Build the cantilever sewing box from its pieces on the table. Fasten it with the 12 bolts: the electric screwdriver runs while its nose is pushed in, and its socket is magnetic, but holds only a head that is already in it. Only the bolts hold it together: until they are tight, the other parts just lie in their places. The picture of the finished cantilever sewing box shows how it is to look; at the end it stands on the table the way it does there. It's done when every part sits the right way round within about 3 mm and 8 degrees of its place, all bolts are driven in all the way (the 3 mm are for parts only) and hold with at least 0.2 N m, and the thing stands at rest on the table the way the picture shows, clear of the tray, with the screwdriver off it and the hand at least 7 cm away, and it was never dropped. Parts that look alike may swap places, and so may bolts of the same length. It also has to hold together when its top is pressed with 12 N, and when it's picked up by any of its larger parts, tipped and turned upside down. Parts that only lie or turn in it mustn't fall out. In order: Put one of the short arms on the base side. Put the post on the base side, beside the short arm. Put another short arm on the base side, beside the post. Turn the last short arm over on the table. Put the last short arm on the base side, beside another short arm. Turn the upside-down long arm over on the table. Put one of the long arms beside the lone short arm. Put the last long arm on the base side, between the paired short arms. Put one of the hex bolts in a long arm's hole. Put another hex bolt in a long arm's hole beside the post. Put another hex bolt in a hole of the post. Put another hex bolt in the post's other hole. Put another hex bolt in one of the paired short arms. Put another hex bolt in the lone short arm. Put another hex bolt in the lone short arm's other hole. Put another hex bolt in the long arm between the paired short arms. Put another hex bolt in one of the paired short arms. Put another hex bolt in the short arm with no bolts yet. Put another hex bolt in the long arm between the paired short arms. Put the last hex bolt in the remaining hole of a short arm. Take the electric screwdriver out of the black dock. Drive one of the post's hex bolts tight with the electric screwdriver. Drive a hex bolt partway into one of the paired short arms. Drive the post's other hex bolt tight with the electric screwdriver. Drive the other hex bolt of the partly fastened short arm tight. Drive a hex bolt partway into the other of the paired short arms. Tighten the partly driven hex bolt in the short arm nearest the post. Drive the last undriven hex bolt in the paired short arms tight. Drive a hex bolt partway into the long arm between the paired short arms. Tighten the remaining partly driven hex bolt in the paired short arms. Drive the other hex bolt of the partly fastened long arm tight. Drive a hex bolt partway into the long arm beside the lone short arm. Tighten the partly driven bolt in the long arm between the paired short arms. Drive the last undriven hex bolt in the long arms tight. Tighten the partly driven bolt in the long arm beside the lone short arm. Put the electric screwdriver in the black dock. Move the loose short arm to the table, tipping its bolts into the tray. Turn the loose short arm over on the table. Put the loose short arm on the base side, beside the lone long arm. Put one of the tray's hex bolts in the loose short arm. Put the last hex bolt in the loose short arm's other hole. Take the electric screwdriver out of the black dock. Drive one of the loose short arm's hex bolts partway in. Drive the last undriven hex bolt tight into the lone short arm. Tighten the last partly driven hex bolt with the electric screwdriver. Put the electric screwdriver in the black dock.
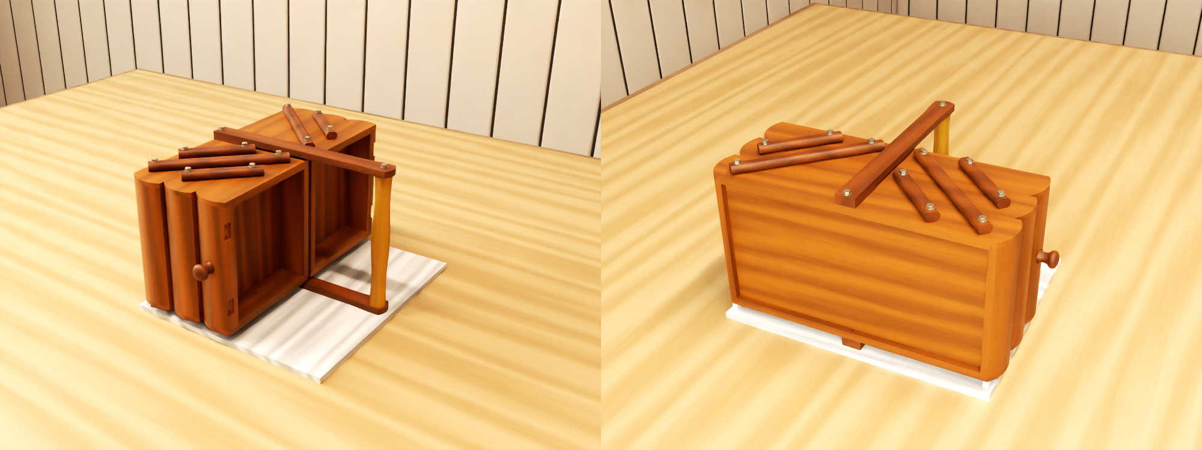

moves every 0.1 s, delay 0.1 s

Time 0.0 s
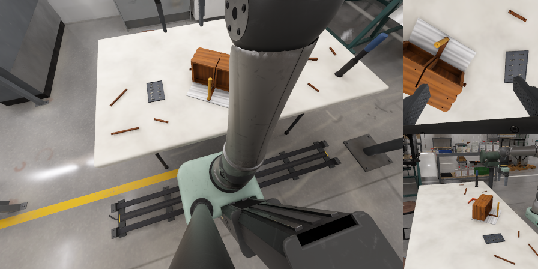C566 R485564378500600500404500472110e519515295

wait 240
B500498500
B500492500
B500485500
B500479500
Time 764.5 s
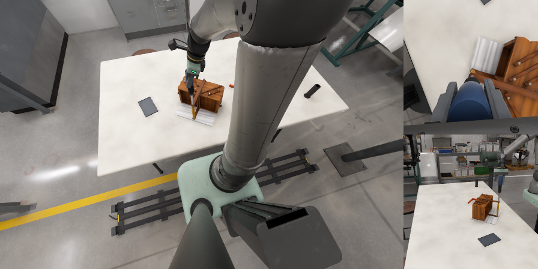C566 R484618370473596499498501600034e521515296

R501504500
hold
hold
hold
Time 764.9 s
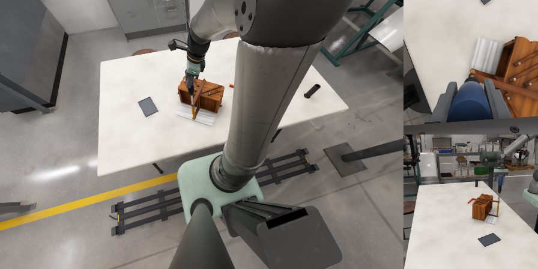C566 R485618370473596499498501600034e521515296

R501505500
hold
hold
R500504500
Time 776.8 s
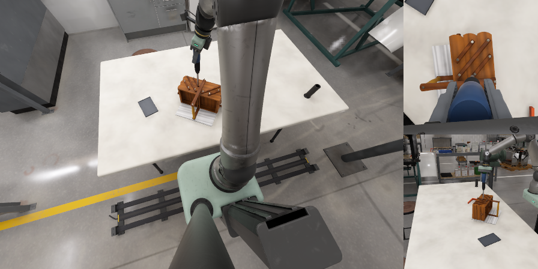C566 R492614406475596509535501594034e516524317

R499500503
R499500503
R499499503
R499499502
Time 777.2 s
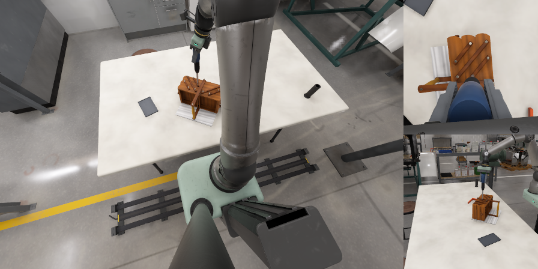C566 R491615407475596509535501594034e516525319

hold
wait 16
R500500500
R500502500
R500503500
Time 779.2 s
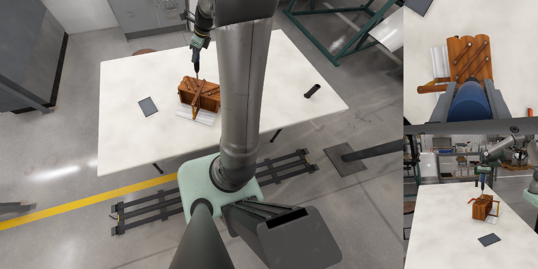C566 R491616408475596509535501594034e516525319

hold
hold
hold
hold
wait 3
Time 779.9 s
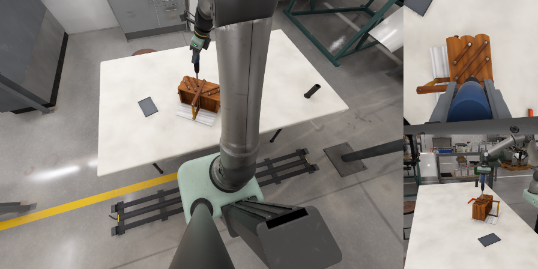C566 R491616408475596509535501594034e516525319

hold
hold
hold
hold
hold
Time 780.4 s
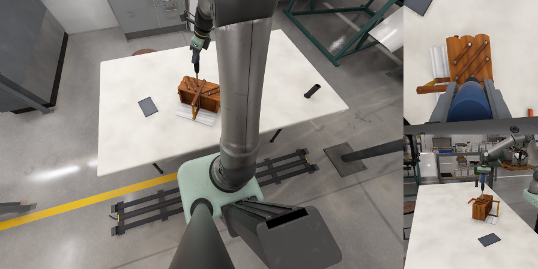C566 R491616408475596509535501594034e516525319

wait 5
R501500501
R502500502
R502500502
hold
R499500499
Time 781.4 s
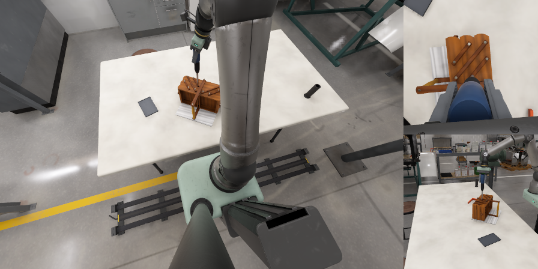C566 R492616408475596508535501594034e516526320

R496500497
R496500497
hold
R502500500
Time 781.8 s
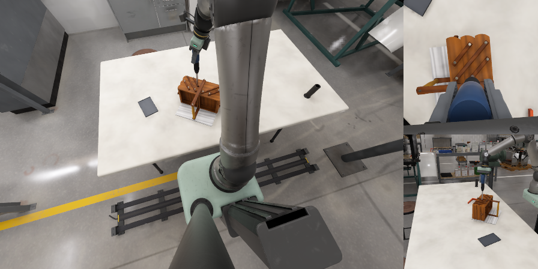C566 R491616407476597509535500594034e515525319

R505500502
R505500502
hold
R500500499
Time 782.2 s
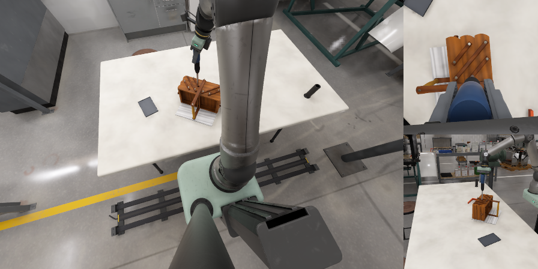C566 R492616408474596508535501594034e516525320

R497500498
hold
R500500501
hold
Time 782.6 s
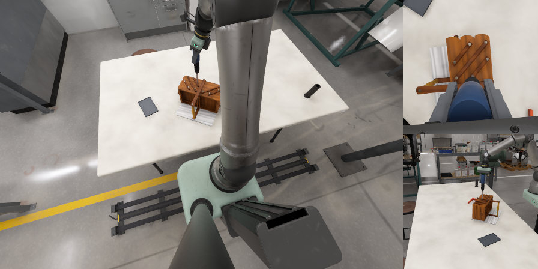C566 R491616408475596509535500594034e516525319

hold
hold
hold
hold
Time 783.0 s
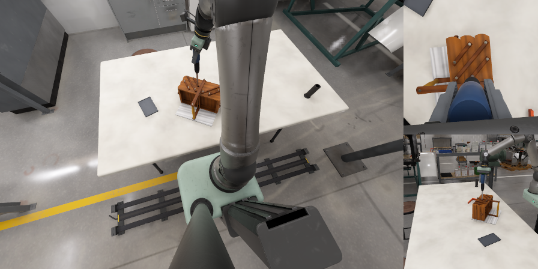C566 R491616408475596509535501594034e516525320

hold
hold
hold
hold
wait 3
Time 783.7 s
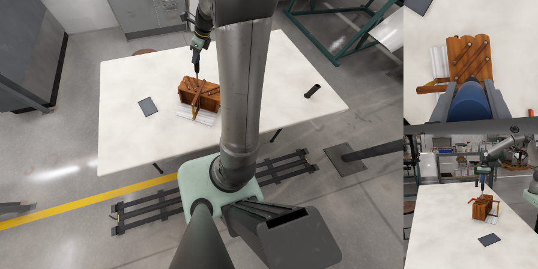C566 R491616408475596509535501594034e516525320

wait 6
R500501500
R500502500
R501503500
R501504500
hold
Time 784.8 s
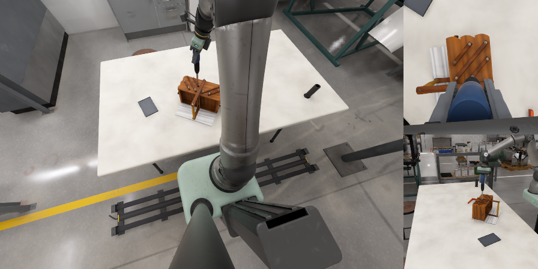C566 R491617408475596509535501594034e516525320

R500503500
R500504500
hold
R500504500
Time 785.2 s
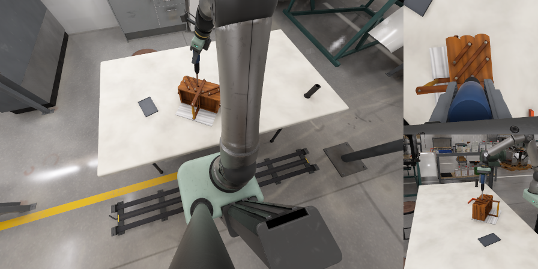C566 R491617408475596509535501594034e516525320

R500504500
hold
hold
R500504500
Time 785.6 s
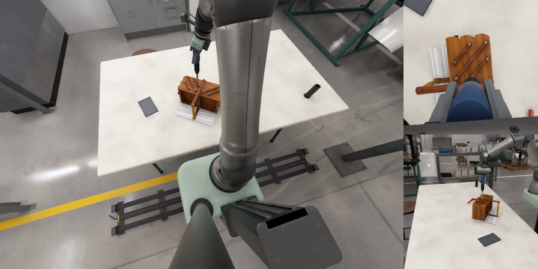C566 R491617408475596509535501594034e516525320

hold
R500504500
hold
hold
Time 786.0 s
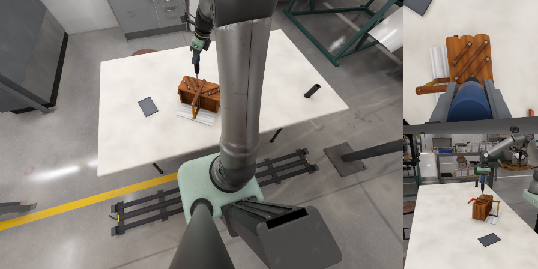C566 R491617408475596509535501594034e516525320

hold
hold
hold
Re495503499
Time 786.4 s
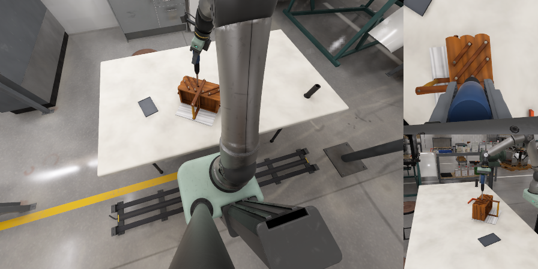C566 R491617408475596509535501594034e516525320

hold
R500504500
hold
hold
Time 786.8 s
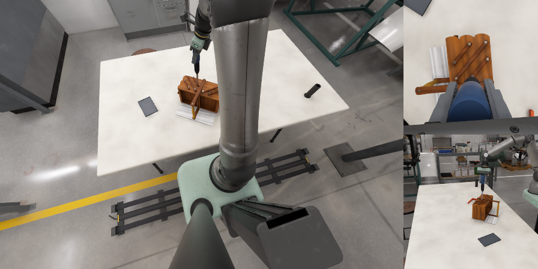C566 R491617408475596509535501594034e515525320

hold
hold
hold
hold
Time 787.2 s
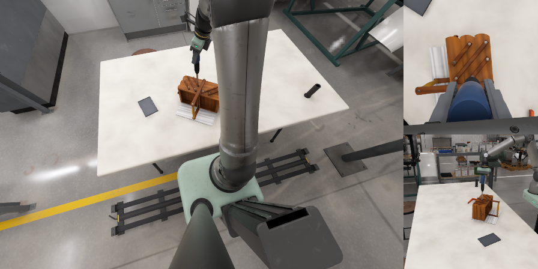C566 R491617408475596509535501594034e515525320

hold
hold
hold
R500499500
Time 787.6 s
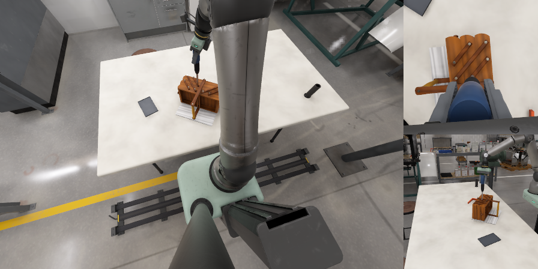C566 R491617408475596509535501594034e515525320

R500494500e499491501
R501491500
R501491500e500491500
hold
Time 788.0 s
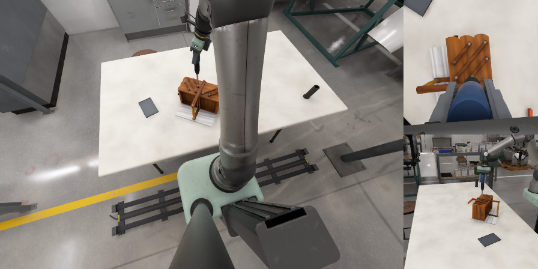C566 R492617408475596509535501594034e515526320

hold
hold
hold
hold
hold
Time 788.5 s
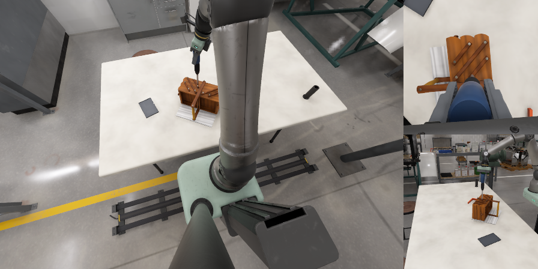C566 R492618408475596509535501594034e515526320

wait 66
R502497501
R505493503
R510492505
R513494508
R514497509
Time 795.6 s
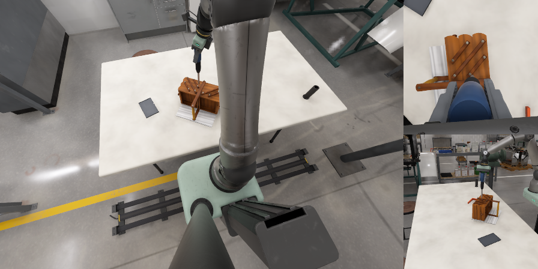C566 R495615410475596509535501594034e516526321

R513498508
R511498506
R509500505
R507501505
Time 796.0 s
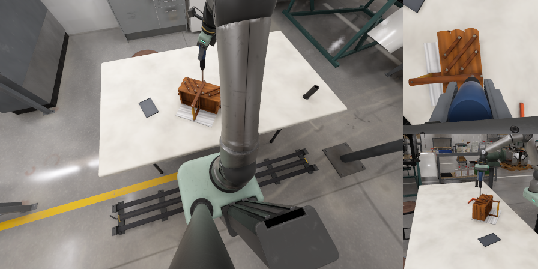C566 R500615413475596509535501594034e517527323

R506501504
R504501502
R503501501
R502501501
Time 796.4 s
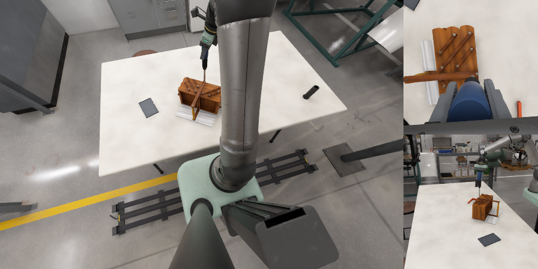C566 R502616414475596509535501594034e518528324

R501502501
hold
hold
hold
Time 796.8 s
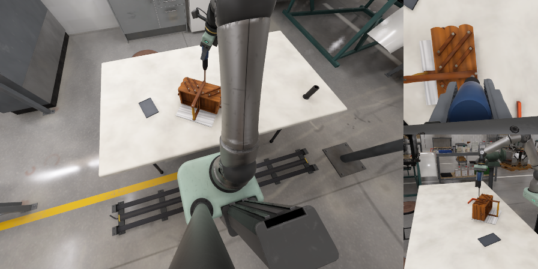C566 R502617415475596509535501594034e518528325

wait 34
R500500501
R500500503
R499500504
R499500505
R499500504
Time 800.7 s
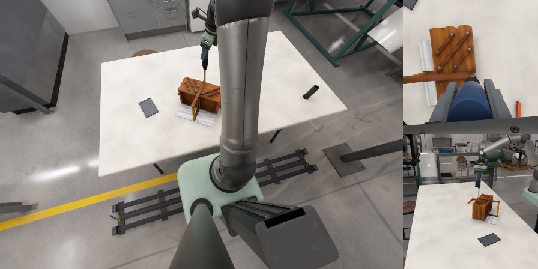C566 R502617416475596509535501594034e517529326

R499500503
R499499502
R499499502
hold
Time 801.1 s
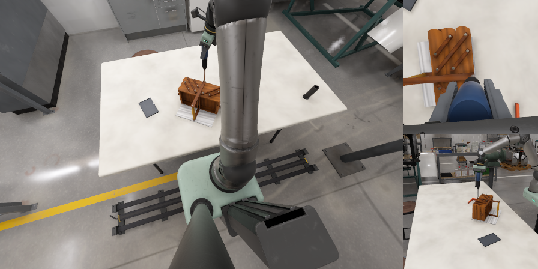C566 R502618417475596509535501594034e517530327

hold
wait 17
R501499501
hold
hold
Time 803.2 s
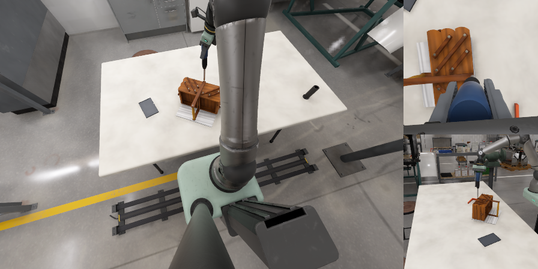C566 R502618418475596509535501594034e517530328

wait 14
R500501500
R500504500
R500506499e500507499
R500506500
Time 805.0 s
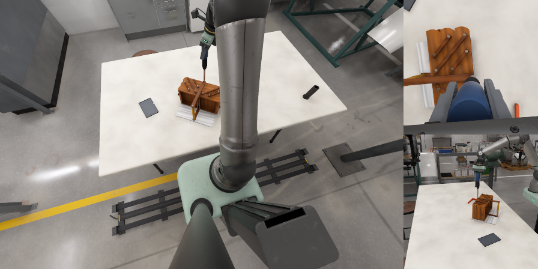C566 R502618418475596509535501594034e517530328

R500504500
hold
hold
hold
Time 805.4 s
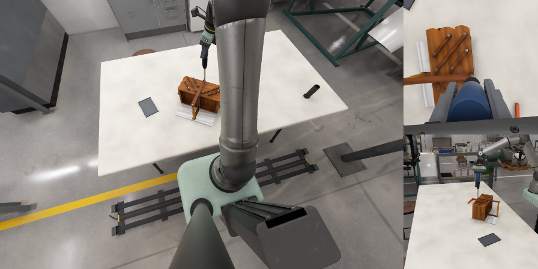C566 R502617418475597508535501594034e517530328

hold
hold
hold
hold
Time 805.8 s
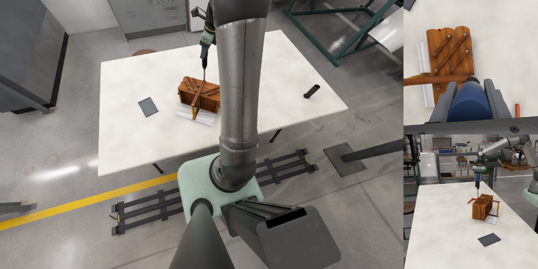C566 R502617418475596508535501594034e517530328

hold
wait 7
R500503501
R500504501
hold
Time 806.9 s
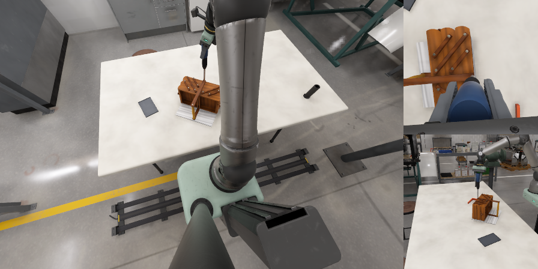C566 R502618418475597508535501594034e517530328

R500504500
hold
R500504500
hold
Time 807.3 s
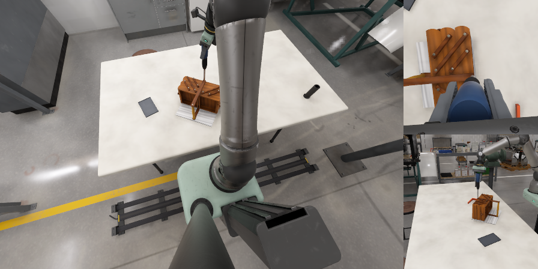C566 R502618418475596508535501594034e517530328

R500505501
hold
hold
R500504500
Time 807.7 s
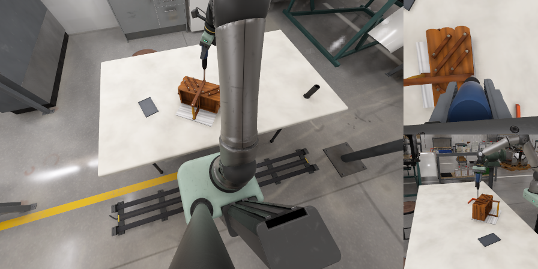C566 R502618418475596508535501594034e517530328

hold
R500505500
hold
hold
